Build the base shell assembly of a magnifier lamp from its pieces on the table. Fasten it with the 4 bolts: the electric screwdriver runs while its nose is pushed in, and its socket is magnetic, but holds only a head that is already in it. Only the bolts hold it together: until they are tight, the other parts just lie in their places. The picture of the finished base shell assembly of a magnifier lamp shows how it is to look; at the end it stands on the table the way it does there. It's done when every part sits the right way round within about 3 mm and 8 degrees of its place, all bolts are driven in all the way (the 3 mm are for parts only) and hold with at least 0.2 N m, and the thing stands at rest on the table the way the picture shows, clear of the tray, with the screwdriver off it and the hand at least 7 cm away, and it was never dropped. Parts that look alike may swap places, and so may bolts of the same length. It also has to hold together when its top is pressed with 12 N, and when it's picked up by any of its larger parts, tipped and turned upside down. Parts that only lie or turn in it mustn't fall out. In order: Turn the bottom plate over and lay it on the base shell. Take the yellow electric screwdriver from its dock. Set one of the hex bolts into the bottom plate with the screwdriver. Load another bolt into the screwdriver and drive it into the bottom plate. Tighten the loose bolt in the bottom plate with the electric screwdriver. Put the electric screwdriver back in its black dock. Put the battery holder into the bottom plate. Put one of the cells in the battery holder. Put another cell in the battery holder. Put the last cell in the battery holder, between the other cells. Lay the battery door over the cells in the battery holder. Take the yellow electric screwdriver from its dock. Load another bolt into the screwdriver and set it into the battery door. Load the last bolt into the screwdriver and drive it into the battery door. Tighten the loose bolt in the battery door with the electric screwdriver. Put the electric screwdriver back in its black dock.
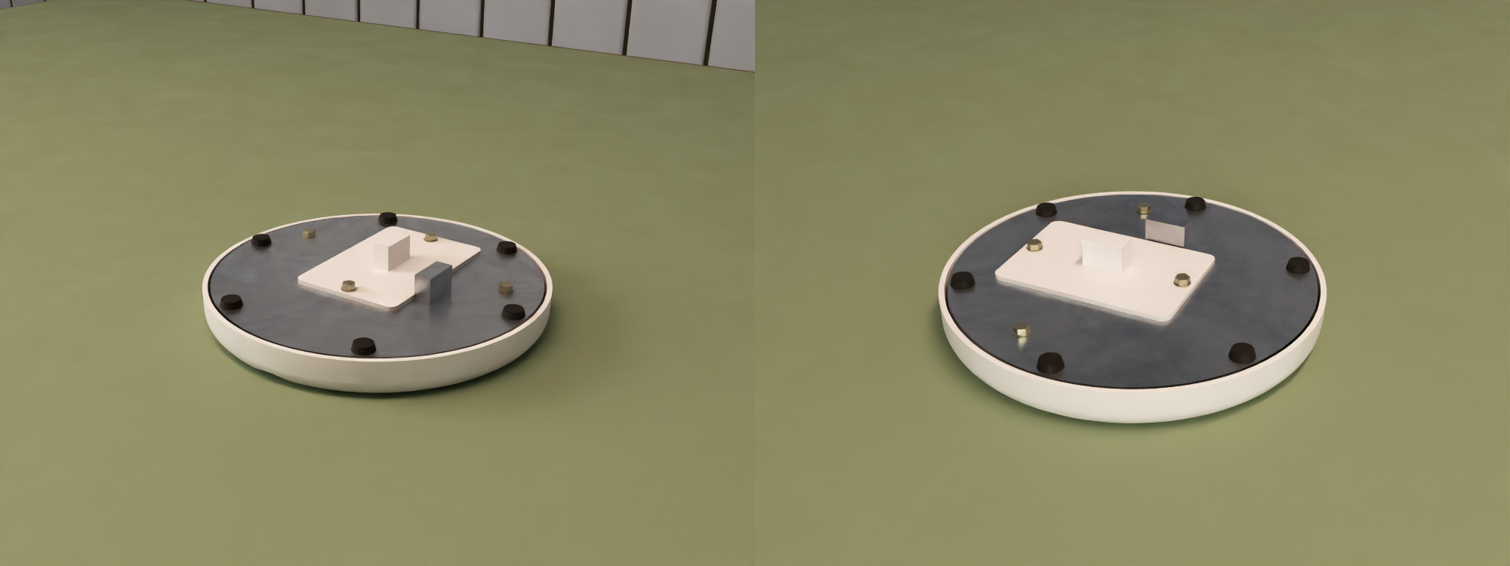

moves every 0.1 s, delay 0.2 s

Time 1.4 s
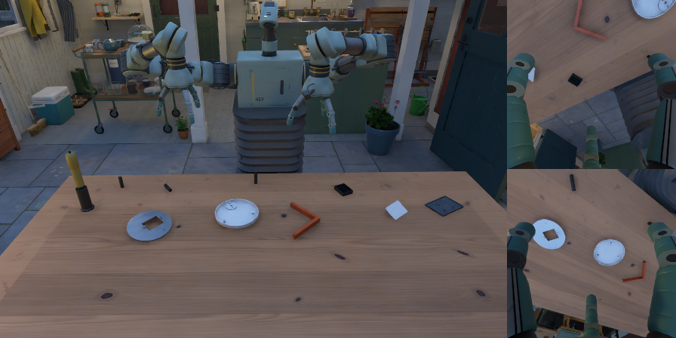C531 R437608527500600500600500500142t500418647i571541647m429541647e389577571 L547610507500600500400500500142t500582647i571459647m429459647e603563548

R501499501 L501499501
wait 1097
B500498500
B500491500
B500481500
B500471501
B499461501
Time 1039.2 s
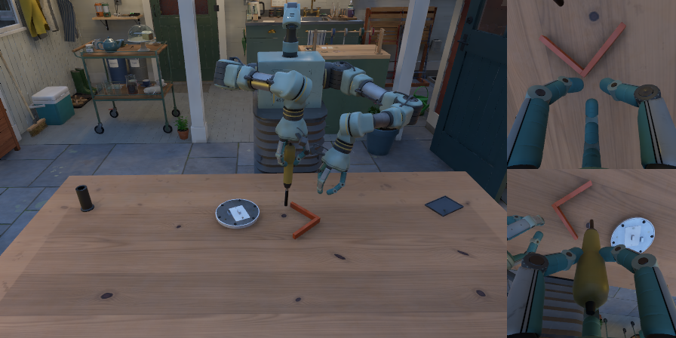C531 R524634486497600505403496525023t500480646i518509645m484509646e477578535 L556667495468594488465500594025t500521646i518490647m482490646e633614542

Rt503530482
Rt503530482
Rt503530482
Rt503530482
Rt503530482
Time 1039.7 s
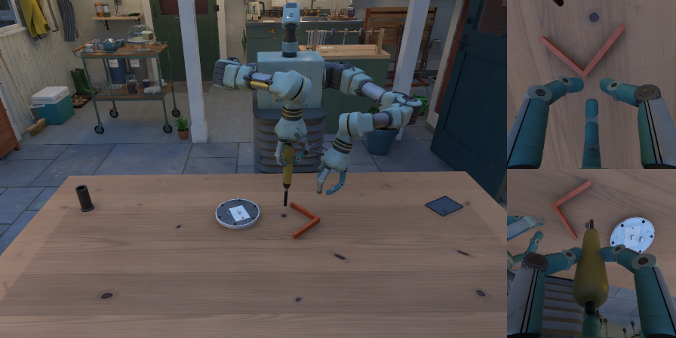C531 R524634486497600505403496525023t500480646i518509645m484509646e477578535 L556667495468594488465500594025t500521646i518490647m482490646e632614542

Rt503530482
Rt503530482
Rt503530482
Rt503530482
R499496502t503530482 L502499501501497500500
R499494502t503530482 L506499501503492500500
R499490502t503530482 L515500501506483501500
R499486502t503530482 L523500502509473501500
R499484502t503530482 L533501502513462502500
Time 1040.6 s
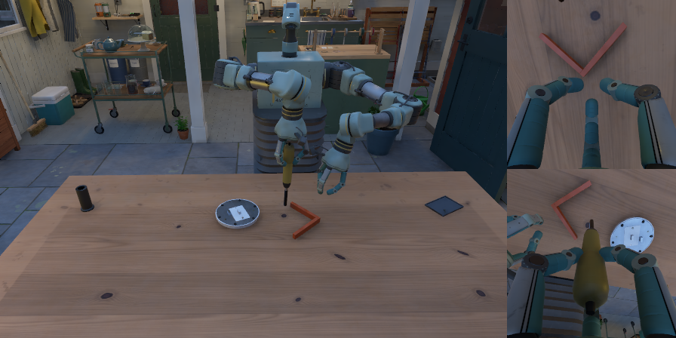C531 R524633486497600505403496525023t500480646i518509645m484509646e477578535 L556667495468594488462499593025t500521646i518490647m482490646e633614543

R499483502t503530482 L540501502516453502500
R499486502t503530482 L544503502517447502500
R499489502t503530482 L545504502517444502500t500498500i498501500m502500500
R499493502t503530482 L545505502517443501500t500496499i494503498m506503498
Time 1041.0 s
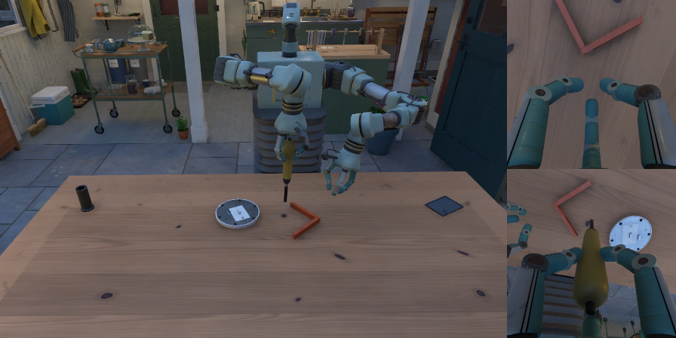C531 R523629486497600505403496525023t500480646i517509645m484509646e477576535 L568668495471595489426485565025t500521646i518490647m482490646e638615546

Rt503530482 L544504501516443501500t500487495i483510491m516509492
Rt503530482 L545504501516443501500t500480490i475515483m525514484
Rt503530482 L546503502515443501500t500503502i505497503m496498503e515509514
Rt503530482 L547503503515442501500i511493506
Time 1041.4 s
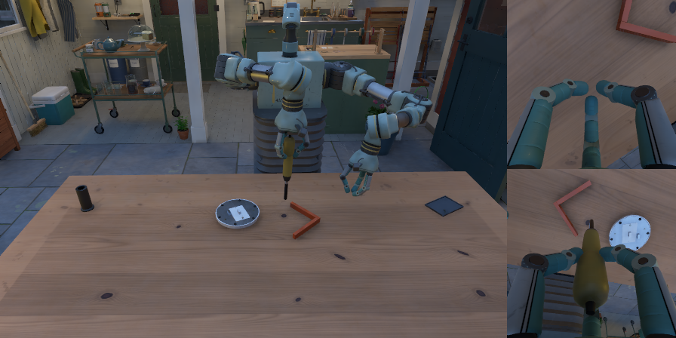C531 R523627486497600505403496525023t500480646i517509645m484509646e478574536 L583670495476597491403476503004t500512643i507496642m492495642e645617551

Rt503530482 L547504502514442500500t500507504i509494505m492494505
Rt503530482 L546504502513442500500
Rt503530482 L546504501512442500500i500499501
Rt503530482 L545503501511442499500
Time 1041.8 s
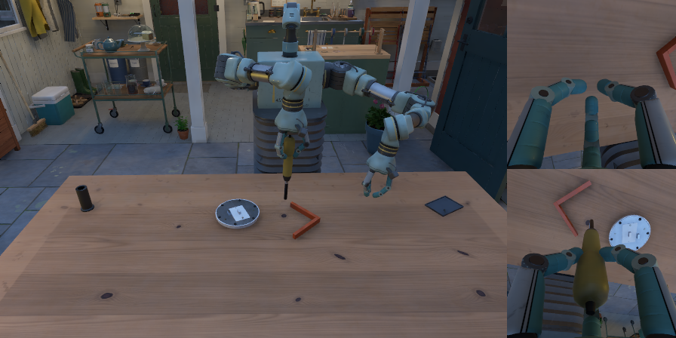C531 R524627486497600505403496525023t500480646i517509645m484509646e478574536 L600671495480598493424480439017t500517647i514492646m486492646e651619557

Rt503530482 L544503502511442499500
Rt503530482 L544503502511442499500
Rt503530482 L544503502510443499500
Rt503530482 L545503502509442499500
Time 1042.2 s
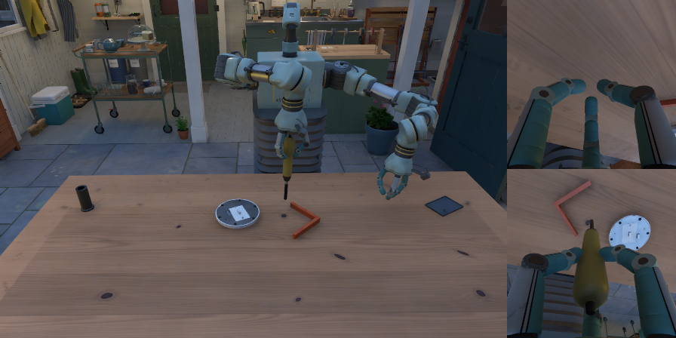C531 R523627486497600505403496525023t500480646i517509645m484509646e478574536 L615673496485599494479491403018t500517647i514491647m486491646e656620561

Rt503530482 L546502502508441498500t500498500i499501500m501501500
Rt503530482 L546503503507440498500t500496498i495503497m504503498
Rt503530482 L546502502507440497500t500490495i488508493m511507494
Rt503530482 L545503502506441497500t500486493i482511489m518510490
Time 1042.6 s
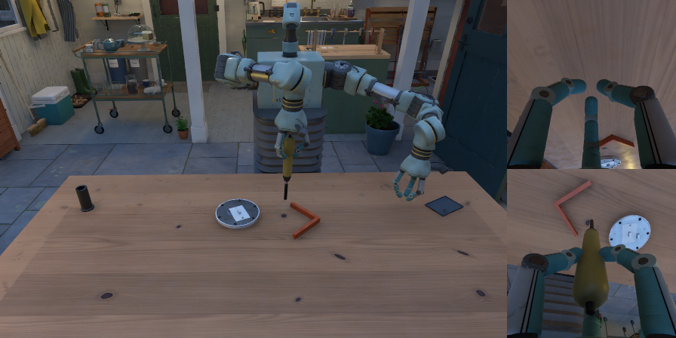C531 R523627486497600505403496525023t500480646i517509645m484509646e478574536 L631675496489599496545502410016t500516647i514492647m486492646e659621565

Rt503530482 L544504502506442497500t500489495i486508492m514508492
Rt503530482 L544504502505442497500t500507504i507495505m494496505
Rt503530482 L545503502504442497500e497507498
Rt503530482 L544505502503445497500t500506503
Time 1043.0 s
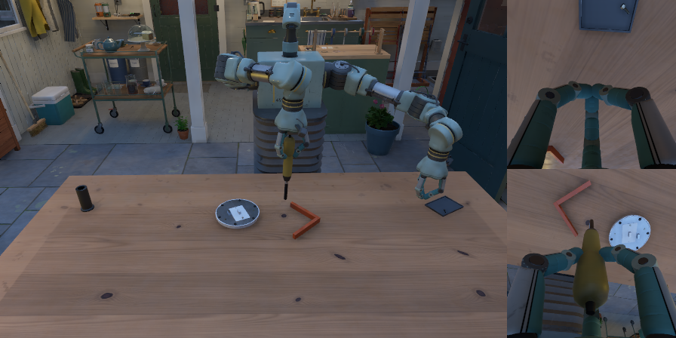C531 R523627486497600505403496525023t500480646i517509645m484509646e478574536 L646676497494600498591505459000t500508643i506497642m494497642e661622567

Rt503530482 L541509502502450497500m497498501e496504496
Rt503530482 L534513502502461497500
Rt503530482 L528513501501472497500i501500500
Rt503530482 L520512501501484498500
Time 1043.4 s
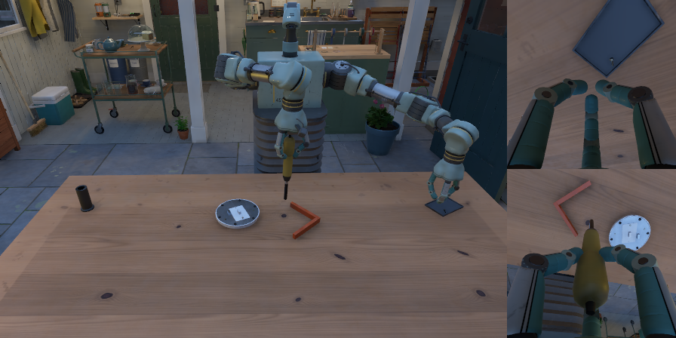C531 R523627486497600505403496525023t500480646i517509645m484509646e478574536 L661679497498600500598502520013t500515647i512492647m488493647e661624568

Rt503530482 L513509501
Rt503530482 L507505501
Rt503530482
Rt503530482 L500499502
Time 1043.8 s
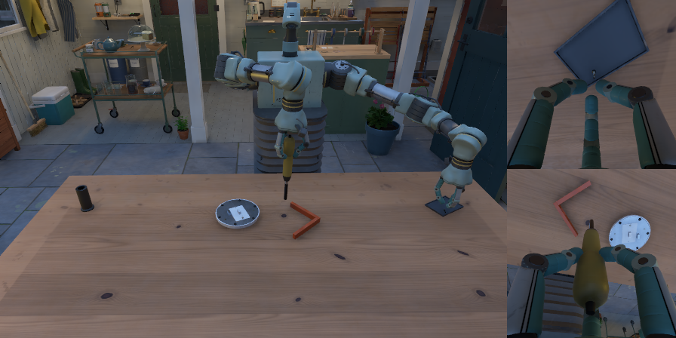C531 R523627486497600505403496525023t500480646i517509645m484509646e478574536 L668683497499600501592500539014t500515647i513493647m487493647e660624567

Rt503530482
Rt503530482
Rt503530482
Rt503530482
Rt503530482
Rt503530482
Rt503530482
Rt503530482
Rt503530482
Rt503530482
Rt503530481
Rt503530481
Rt503530482
Rt503530482
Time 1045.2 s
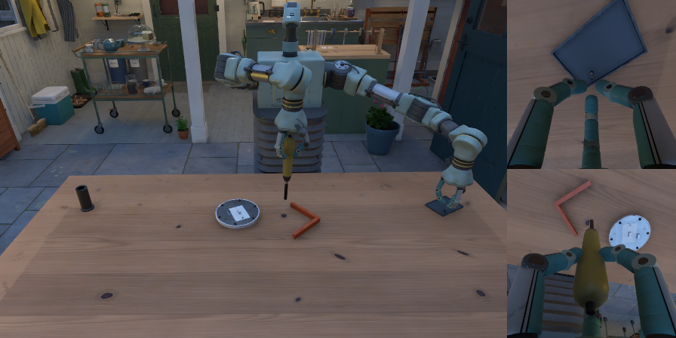C531 R523627486497600505403496525023t500480645i517509645m484509646e478574536 L669684497500600501592500539014t500515647i513492647m487493647e659625567

Rt503530482
Rt503530482
Rt503530482
Rt503530482
Rt503530482
Rt503530482 L499499502t500499500i499501500m501500500
Rt503530482 L499503504t500493497i492505496m508505496
Rt503530482 L500507506t500487493i483509490m516509490
Rt503530482 L500511508t500479488i474515481m526515481
R499497502t503530482 L501513508t500476483i471516473m529516473
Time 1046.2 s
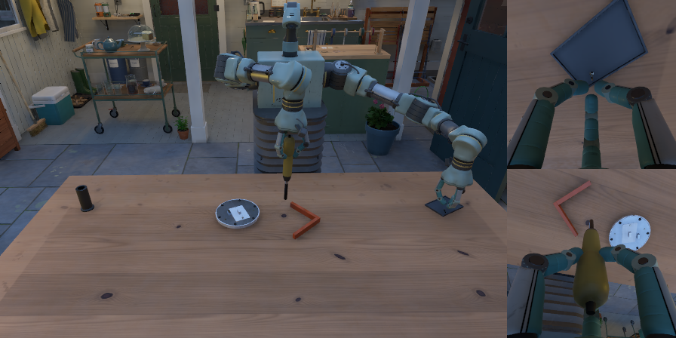C531 R523627486497600505403496525023t500480645i517509645m484509646e478574536 L668685497500600501592500539005t500511645i509495645m491495645e659625567

Rt503530482 L500512507i472516474m528516474
Rt503530482 L499510505
Rt503530482 L498506503t500478484
Rt503530482 L498503502
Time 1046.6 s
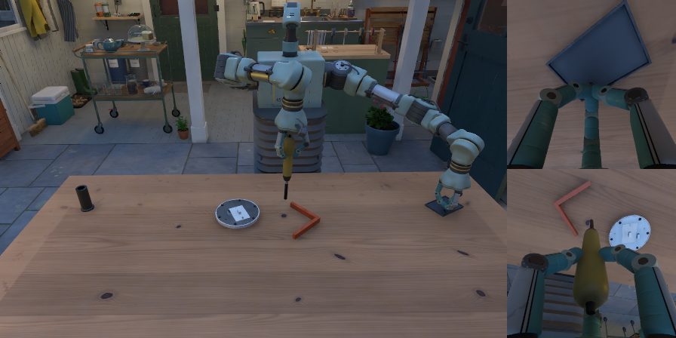C531 R523627486497600505403496525023t500480645i517509645m484509646e478574536 L669689499500600501592500539000t500507643i505498643m495498642e660627569

Rt503530482 L498500502
Rt503530482 L498499504
Rt503530482 L498499505
Rt503530482 L498499507
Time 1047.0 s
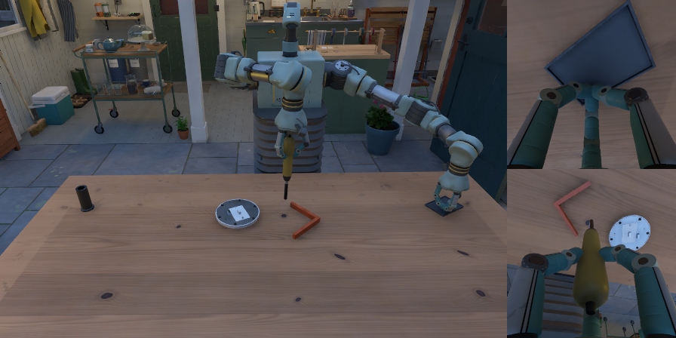C531 R523627486497600505403496525023t500480645i517509645m484509646e478574536 L669691500500600501592500539000t500507643i505498643m495498642e660629570

Rt503530482 L498498507
Rt503530482 L497498507
Rt503530482 L497498507
Rt503530482 L497498507
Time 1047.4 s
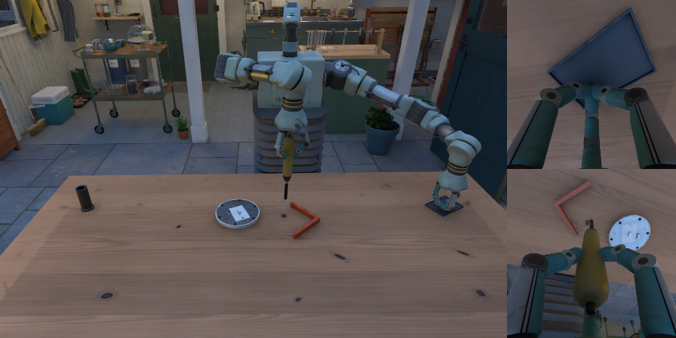C531 R523627486497600505403496525023t500480645i517509645m484509646e478574536 L668691501500600501592500539000t500507643i505498643m495498642e661629571

Rt503530482 L498498506
Rt503530482 Lt500480486i474514477m526514477
Rt503530482 Lt500483489i478512482m522512482
Rt503530482 L499498502t500485491i481511485m519511485
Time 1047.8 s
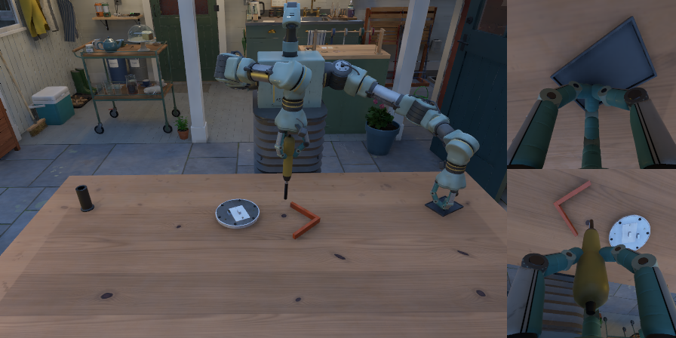C531 R523627486497600505403496525023t500480645i517509645m484509646e478574536 L668691503500600501592500539000t500507643i505498643m495498642e663629573

Rt503530482 L499495501t500487493i483509488m517509488
Rt503530482 L499491501t500488493i484509489m516509489
Rt503530482 L499485498t500493496i490505493m510505493
Rt503530482 L499481496t500502500i500499500m500499500
